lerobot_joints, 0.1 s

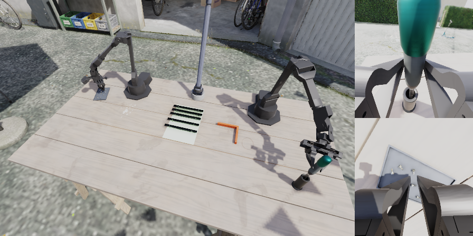R joints -70 -5 135 0 51 -28, 149 -717 798, -1 0 -100, 67 74 0, 11. L joints -34 8 117 104 46 57, 538 625 948, 94 -20 -26, -20 -98 3, 29. Camera 1066 196 1683, -64 -22 -73, -29 96 -3
{"right_j1.pos": -69.9, "right_j2.pos": -5.4, "right_j3.pos": 134.7, "right_j4.pos": -0.3, "right_j5.pos": 50.8, "right_j6.pos": -27.6, "right_grip.pos": 16, "left_j1.pos": -34.4, "left_j2.pos": 8.3, "left_j3.pos": 117.2, "left_j4.pos": 103.7, "left_j5.pos": 46.0, "left_j6.pos": 57.1, "left_grip.pos": 44}

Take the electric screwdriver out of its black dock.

{"right_j1.pos": -69.9, "right_j2.pos": -5.4, "right_j3.pos": 134.7, "right_j4.pos": -0.3, "right_j5.pos": 50.8, "right_j6.pos": -27.6, "right_grip.pos": 16, "left_j1.pos": -34.0, "left_j2.pos": 4.9, "left_j3.pos": 114.3, "left_j4.pos": 97.7, "left_j5.pos": 44.8, "left_j6.pos": 65.8, "left_grip.pos": 29}
